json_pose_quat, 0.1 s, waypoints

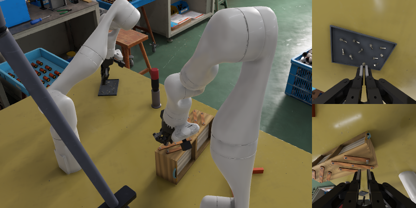R 266 5 182, 15 33 -93, -95 32 -5, 14. L 487 643 53, -23 10 -97, -53 -85 3, 3. Camera -348 -544 945, 57 56 -60, 68 -73 -4
{"right": {"position": [0.266, 0.005, 0.182], "rotation": [0.162, -0.577, 0.795, 0.089], "gripper": 0.014}, "left": {"position": [0.487, 0.643, 0.053], "rotation": [0.020, -0.954, 0.273, 0.124], "gripper": 0.003}}

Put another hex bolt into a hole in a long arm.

{"right": {"position": [0.335, 0.042, 0.220], "rotation": [0.139, -0.639, 0.749, 0.101], "gripper": 0.020}, "left": {"position": [0.473, 0.565, 0.081], "rotation": [-0.073, -0.932, 0.346, 0.083], "gripper": 0.004}}
